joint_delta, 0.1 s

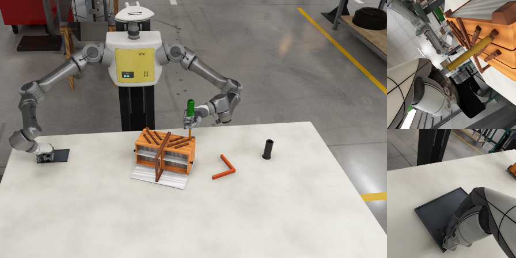R joints 41 62 -36 77 102 -106 -93, 542 -484 6, -15 -16 -98, -44 89 -8, 0, tips 19 44 122, 20 57 123, 7 47 75, -11 44 67. L joints 34 59 -25 92 -48 42 24, 694 222 273, 89 -44 -11, 45 89 10, 0, tips 23 -65 115, 21 -42 71, 6 -40 72, -10 -39 64. Torso joints 632. Base. Camera 2077 -5 1333, -78 15 -60, 15 99 5

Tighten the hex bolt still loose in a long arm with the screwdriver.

R500499500498499500499501t499502499i500499500m500500500r500500500 L494496503499501500491500t502494495i501493490m500490491r499492495 B500500500
